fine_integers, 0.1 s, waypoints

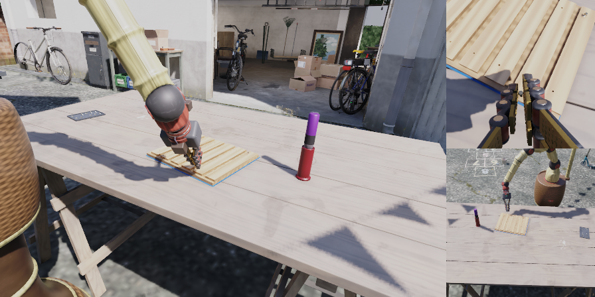R 409 -499 65, 61 12 -78, 30 -95 8, 6. Base. Camera -214 -897 437, 82 40 -41, 45 -89 4
40929,-49915,6504,-29059,-4821,-10267,614,0,0,0

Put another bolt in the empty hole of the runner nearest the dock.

42746,-53479,6504,-28995,-4882,-10281,228,0,58,1
